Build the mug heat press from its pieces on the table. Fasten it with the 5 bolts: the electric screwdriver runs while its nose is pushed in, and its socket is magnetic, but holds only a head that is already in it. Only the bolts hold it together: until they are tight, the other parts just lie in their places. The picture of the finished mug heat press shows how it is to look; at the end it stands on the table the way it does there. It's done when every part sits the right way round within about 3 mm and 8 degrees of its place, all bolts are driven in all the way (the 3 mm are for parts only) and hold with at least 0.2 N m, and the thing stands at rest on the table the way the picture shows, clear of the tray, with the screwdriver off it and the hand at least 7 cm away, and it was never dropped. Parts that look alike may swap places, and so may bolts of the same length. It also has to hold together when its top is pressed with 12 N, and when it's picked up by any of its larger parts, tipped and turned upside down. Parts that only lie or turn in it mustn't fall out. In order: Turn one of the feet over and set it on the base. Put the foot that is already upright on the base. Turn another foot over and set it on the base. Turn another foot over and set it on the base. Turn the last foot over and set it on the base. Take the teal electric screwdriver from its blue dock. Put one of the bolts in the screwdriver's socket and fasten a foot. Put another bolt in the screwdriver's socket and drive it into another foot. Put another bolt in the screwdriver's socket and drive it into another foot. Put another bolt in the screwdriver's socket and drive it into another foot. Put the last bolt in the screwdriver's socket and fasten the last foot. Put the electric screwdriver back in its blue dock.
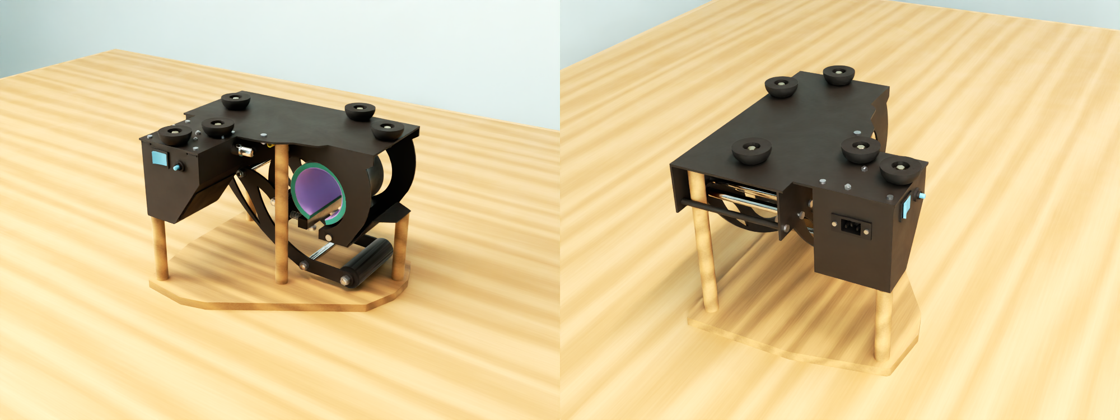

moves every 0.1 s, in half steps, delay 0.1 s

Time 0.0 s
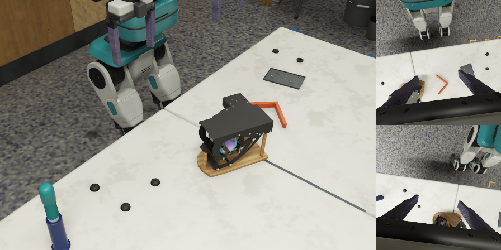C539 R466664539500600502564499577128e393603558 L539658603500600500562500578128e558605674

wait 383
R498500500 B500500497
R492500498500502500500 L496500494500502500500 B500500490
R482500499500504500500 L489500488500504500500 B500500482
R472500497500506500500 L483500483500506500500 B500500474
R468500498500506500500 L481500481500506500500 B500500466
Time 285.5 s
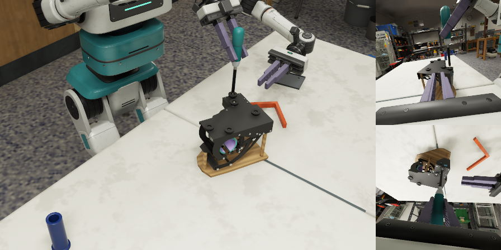C539 R543666538541571442582499557029e463607527 L564696551436516424423499564016e563674660

hold
hold
hold
hold
hold
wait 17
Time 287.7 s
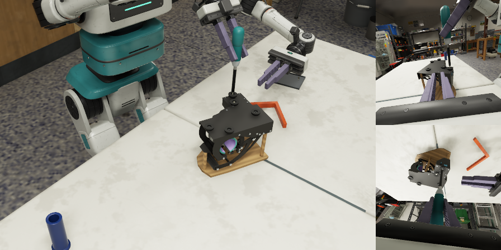C539 R543666538541571442582499557029e463607527 L564696551436516424423499564016e563674660

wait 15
R502500500
R502498502
R502496502
R500494502
R500496500
R498500500
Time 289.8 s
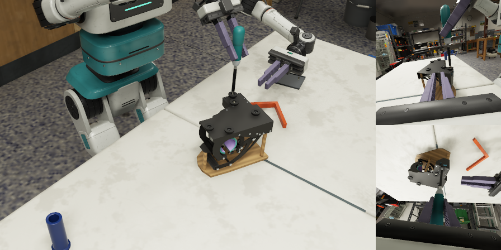C539 R544665538540571443582499557029e463607527 L564696551436515425423499564016e563674660

R500502500
R500502500
R500504500
R500506500
R500508500
R500498500
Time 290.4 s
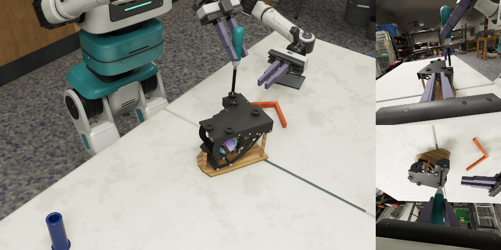C539 R544666538541571443582499557029e463607527 L564696551436516424423499564016e563674660

hold
hold
hold
hold
hold
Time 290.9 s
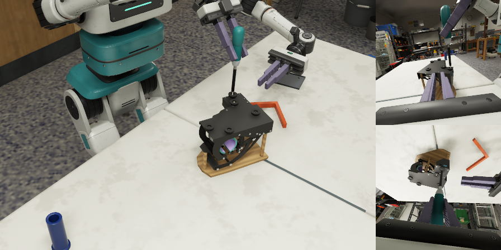C539 R544666538540571443582499557029e463607527 L564696551436515424423499564016e563674660

hold
hold
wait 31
R500498498
R500496498
hold
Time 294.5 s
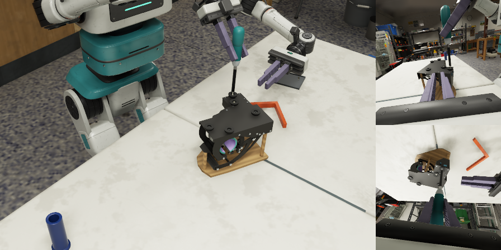C539 R544666538540571443582499557029e463607527 L564696551436515424423499564016e563674660

R500494500
R500496500
R500500500
R500504500
R500504500
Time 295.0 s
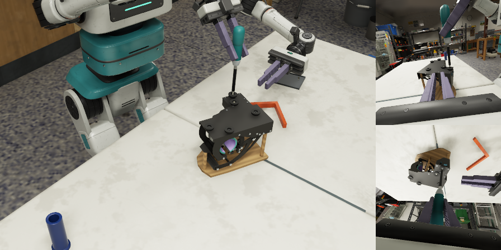C539 R544665538540571443582499557029e463607527 L564696551436515424423499564016e563674660

R500504502
R500506502
R500508502
R500498500
hold
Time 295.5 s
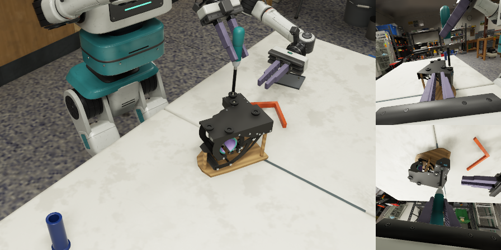C539 R544666538541571442582499557029e463607527 L564696551436516424423499564016e563674660

hold
hold
R500498500
hold
hold
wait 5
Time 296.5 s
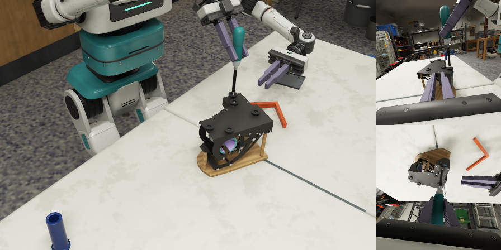C539 R544666538540571443582499557029e463607527 L564696551436515424423499564016e563674660

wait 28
R500496500
R498494500
R498494500
hold
R500500502
R500502502
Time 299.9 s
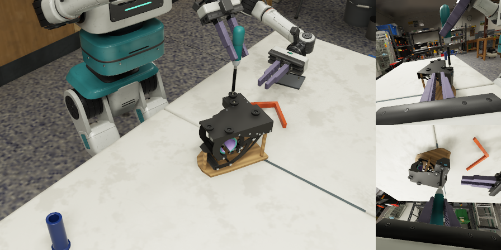C539 R544665538540571443582499557029e462607527 L564696551436515424423499564016e563674660

R500504500
R500504500
R498504500
R498504500
R500504500
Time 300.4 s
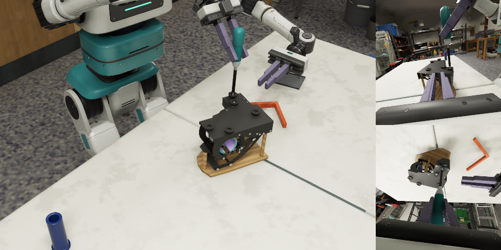C539 R544666538541571443582499557029e463607527 L564696551436515424423499564016e563674660

R500504500
R500504502
R500504502
R500504502
R498502500
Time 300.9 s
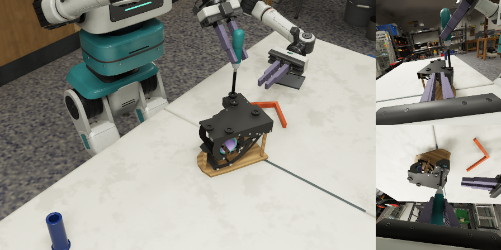C539 R544668538540571443582499557029e463608527 L564696551436516424423499564016e563674660

hold
hold
R500502500
hold
hold
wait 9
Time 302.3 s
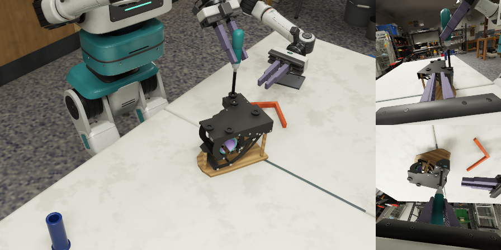C539 R544668538541571442582499557029e463608527 L564696551436515424423499564016e563674660

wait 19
R500504500 L502502504500502498493
R500510500 L505506512500504492500
R500514502 L507510522501506484500
R500512502 L512514533501510476500
L514520543501512470500
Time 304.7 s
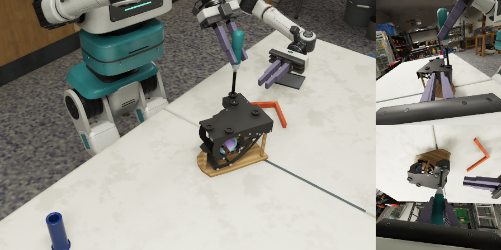C539 R544668538541571442582499557029e463608527 L565697553435520426425504566016e564673661

L516524547500514466500
L518524549502514466500
R500510500 L520524549502514466500
L520522547500514466500
L518522547500514466500
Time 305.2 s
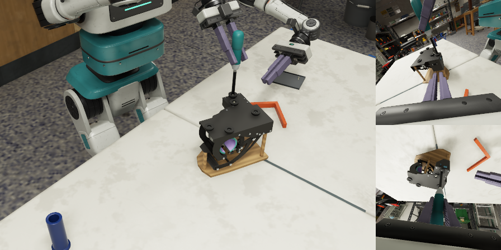C539 R544669538541570442582499557029e463608527 L570703566436540434439525575008e565667666

R500510500 L518522547502514466500
L520522547502514466500
R500510498 L520522547502514466500
R500512498 L520520547502514466500
R500512500 L522520545500514466500
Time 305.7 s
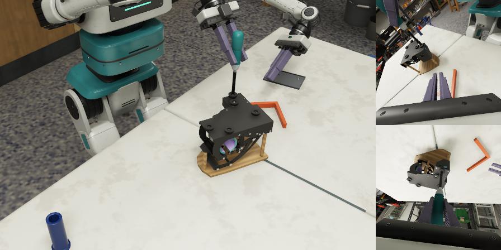C539 R543669538541570442582499557029e463608527 L576709579445561443460541582008e564660673

L522522545500514468500
L520522545502516468500
L518520545507520470500
R500512500 L518518547509522474500
L520520549509524478500
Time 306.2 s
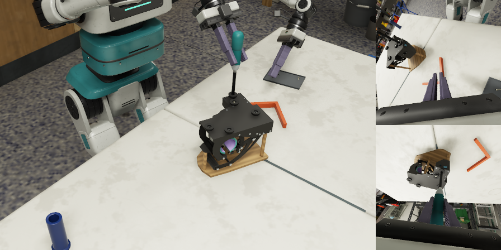C539 R543669538541570442582499557029e463608527 L581715592458577452488548587008e562652681

R502512500 L519522553511528479500
L520522551513528477500
R500512498 L520522551513526477500
L520520551511526477500
R500514500 L520520551511528477500
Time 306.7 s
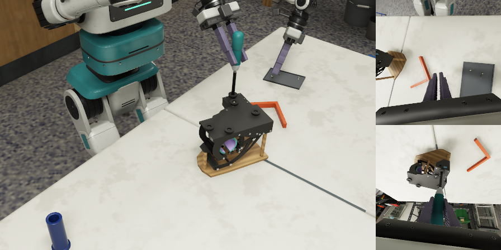C539 R544669538541571442582499557029e463609527 L587720606467589469519538590008e561649683

L520520549511528477500
L522520549513526477500
R500514498 L522518549513526477500
L522516551511526477500
R500516500 L524516549511526477500
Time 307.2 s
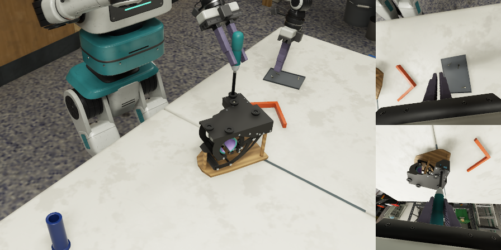C539 R543670538541570442582499557029e463609527 L593725620481597486549521584008e559643686

L522516547511526479500
L520518543511526479500
L518522537509522482500
L513532523506512490500
L506534510502504496500
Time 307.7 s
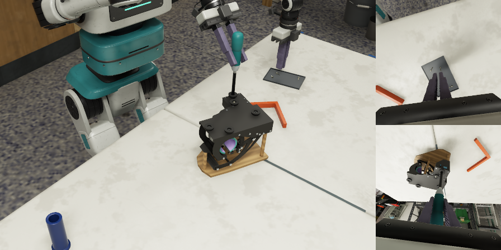C539 R543670538541570442582499557029e464609527 L599729632499600498570502571008e556635689

L502522502
hold
hold
hold
hold
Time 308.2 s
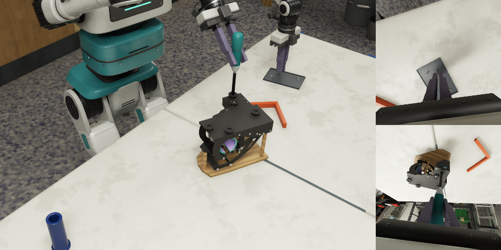C539 R543670538541570442582499557029e464609527 L599734634501600499572500570008e557636689

hold
hold
hold
hold
hold
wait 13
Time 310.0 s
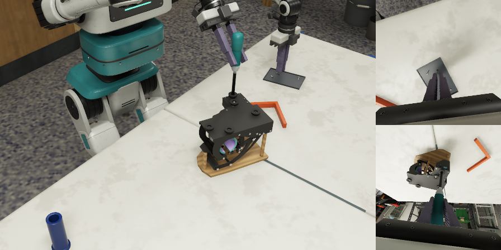C539 R543670538541570442582499557029e464609527 L599734633501600499572500570008e557636689

hold
hold
hold
hold
hold
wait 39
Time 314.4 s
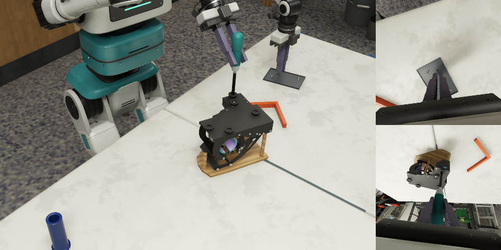C539 R543670538541570442582499557029e464609527 L599734633501600499572500570008e557636689

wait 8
R500510500 L502504500
R500496500 L500514498
R500478500 L500524498
R506464502502496502500 L500524500
R516452505502490500500 L500518502
